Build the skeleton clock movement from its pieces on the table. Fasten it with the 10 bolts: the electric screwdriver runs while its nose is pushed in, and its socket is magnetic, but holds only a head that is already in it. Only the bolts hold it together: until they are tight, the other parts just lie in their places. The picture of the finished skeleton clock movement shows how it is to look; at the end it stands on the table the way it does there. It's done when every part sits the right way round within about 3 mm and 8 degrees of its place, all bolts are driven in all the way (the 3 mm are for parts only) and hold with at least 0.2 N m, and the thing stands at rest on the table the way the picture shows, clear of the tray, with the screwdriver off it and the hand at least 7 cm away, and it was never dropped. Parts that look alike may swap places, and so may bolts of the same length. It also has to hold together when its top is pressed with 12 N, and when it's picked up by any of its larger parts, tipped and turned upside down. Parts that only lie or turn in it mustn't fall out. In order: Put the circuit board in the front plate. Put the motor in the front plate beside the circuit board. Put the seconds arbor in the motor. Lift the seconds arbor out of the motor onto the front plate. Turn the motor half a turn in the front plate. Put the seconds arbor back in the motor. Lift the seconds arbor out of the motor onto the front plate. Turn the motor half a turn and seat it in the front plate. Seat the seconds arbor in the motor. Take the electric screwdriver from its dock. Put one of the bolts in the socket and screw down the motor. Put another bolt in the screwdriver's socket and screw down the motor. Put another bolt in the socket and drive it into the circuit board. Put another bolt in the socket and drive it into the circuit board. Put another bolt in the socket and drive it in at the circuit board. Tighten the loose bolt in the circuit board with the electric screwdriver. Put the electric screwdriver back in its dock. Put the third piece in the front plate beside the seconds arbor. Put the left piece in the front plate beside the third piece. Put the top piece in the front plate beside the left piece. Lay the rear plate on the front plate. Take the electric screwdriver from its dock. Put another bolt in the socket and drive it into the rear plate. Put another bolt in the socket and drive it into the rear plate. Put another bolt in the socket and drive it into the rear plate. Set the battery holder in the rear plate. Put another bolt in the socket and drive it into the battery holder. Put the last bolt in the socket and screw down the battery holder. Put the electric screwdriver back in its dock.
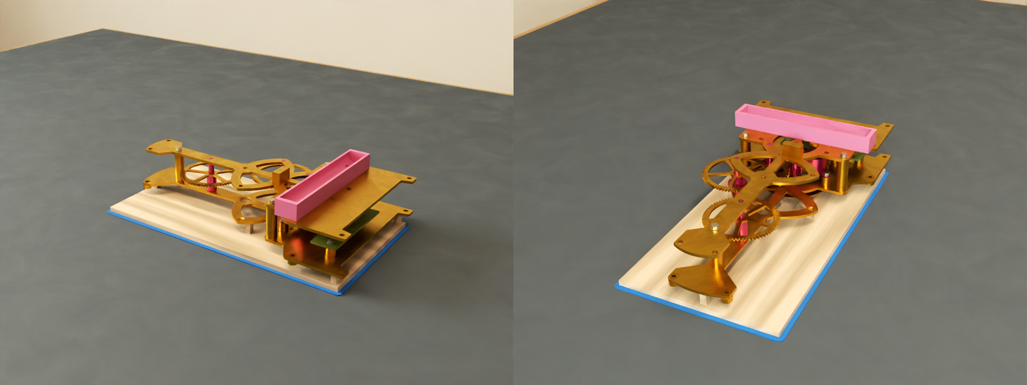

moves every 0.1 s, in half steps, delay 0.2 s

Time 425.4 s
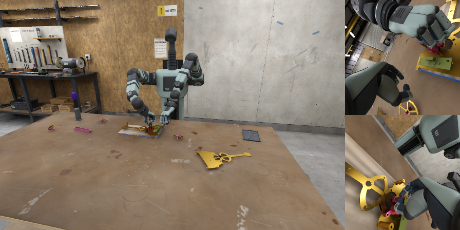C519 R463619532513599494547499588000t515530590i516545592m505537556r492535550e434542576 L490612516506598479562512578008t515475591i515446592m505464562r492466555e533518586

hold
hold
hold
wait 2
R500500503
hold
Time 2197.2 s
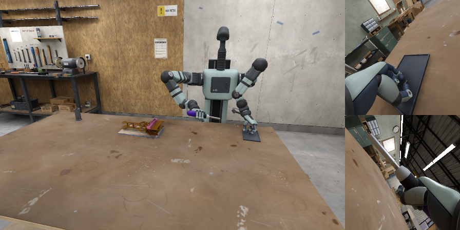C519 R541606513495569428525431432000t529553587i516531559m505530558r492527553e490548584 L622629522482596480437504578006t515474591i515448591m506464562r492466556e638525555

L500504503
L500504503
Rr499509492 L501502501
L503502503
L503502503
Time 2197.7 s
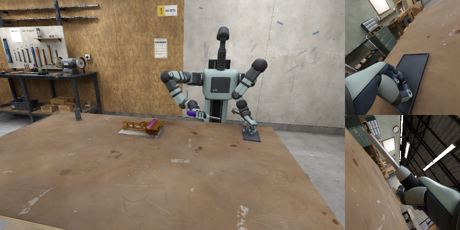C519 R541606513495569428525431432000t529553587i516530559m505530558r492527553e490548584 L622630522482596480438504578006t515474591i515448591m506464562r492466556e638526555

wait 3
Lt499500500
hold
hold
Lt499498500i500502500
Lt500496500i501504500
Rm500508489 Li501504500
Lt500497500i500505500
Lt500498500i500504500
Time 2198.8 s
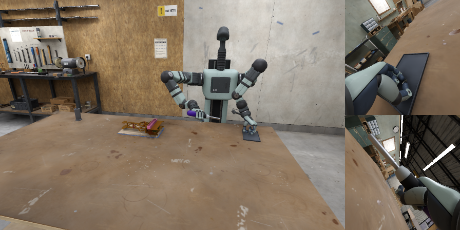C519 R541606513495569428525431432000t529553587i516530559m505530558r492527553e490548584 L622630522482596481437504578001t515470590i516451591m506464562r492466556e638526555

Ri502508488 Lt499498500i500504500
Rr500509493 Lt500497501i501504500
L501500501t500497501
Lt500496501i500502500
Lt500500499i500502499
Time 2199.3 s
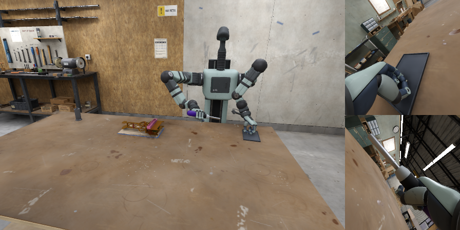C519 R541606513495569428525431432000t529553587i517530559m504530558r492527553e490548584 L622630522482596480437504578000t515467591i516456592m506464562r492466556e638526555

Lt500498498i500504497m500500498r500500498
Li501504497m500500497
Lt500495498i501506497r500500497
Lm500500497
Lr500500498
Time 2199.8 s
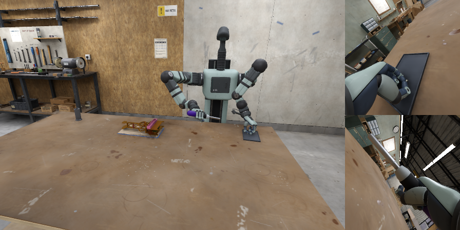C519 R541606513495569428525431432000t529553587i517530559m504530558r492527553e490548584 L622630522482596480437504578000t515467590i516456592m506463559r492466553e638526555

Lm500500497r500500498
Lr500500498
Lt501494497i502506496m500500497r500500498
L501498504t501491495i502509494r500499498
L501496504m500499499
L501492501t502490494i500510493
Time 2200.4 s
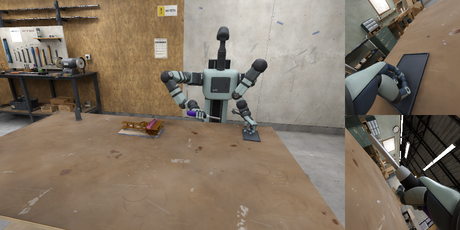C519 R541606513495569428525431432000t529553587i517530559m504530558r492527553e490548584 L622630522482596481437504578000t514467590i517457592m506463554r492466549e638526555

Ri501508489m501508490 L501492501r500499499
L501494501t502489494i502511492
Lt503488493m500500499
Li503512491
Lr500499499
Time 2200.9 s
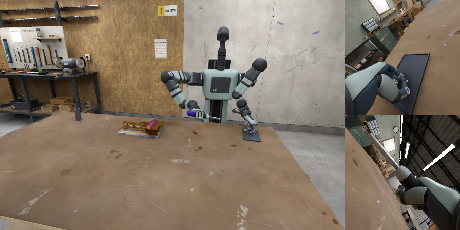C519 R541606513495569428525431432000t529553587i517531559m505530558r493527553e490548584 L622629522482596480437504578000t514467590i516457592m506462554r492464548e638525555

Rm500508490
hold
L501496501m500500499
R507498504r499509493 L501488501
R511498503 L501478501501502501500
R514498503 L501480501506504503500
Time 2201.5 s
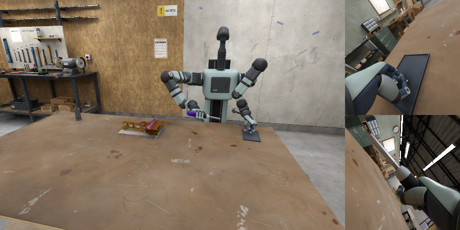C519 R541606513495569428525431432000t529553587i517531559m505530558r493527553e491548584 L622628522482596480437504578000t514467590i516457592m506463553r491463547e638524556

R517500502 L501486501509506505500
R520502502i501507488 L501490501509510508500
R526506502 L503492500512512511500
R530508501 L501496499516514512500
R534508499 L500496497516516512500
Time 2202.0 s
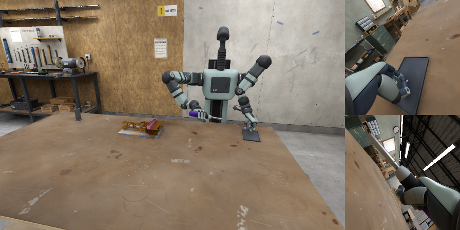C519 R545607512495569428525431432000t529553587i517530559m505530558r492527553e494550580 L621624522477597488442497582000t514467590i516457592m506463553r491463547e649520558

R534510499 L501494499516516512500
R531510502 L500494500517516514500
R533510501500498500500m500508489 L497492500516516515500
R533508501 L500492500517516514500
R533506504 L500494500517516514500
